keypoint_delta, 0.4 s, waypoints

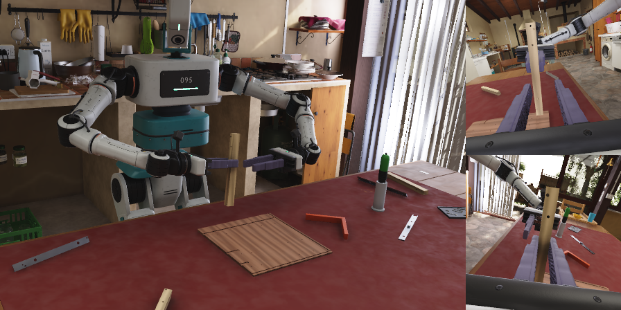R 23 488 1508, 82 12 56, 58 -11 -81, 18. L 88 514 1569, -84 3 -55, -55 3 84, 42. Base. Camera 702, 2 29 96, 100 -5 0

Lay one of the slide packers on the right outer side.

R509502518513470486492478514 L486508488500493500500497500
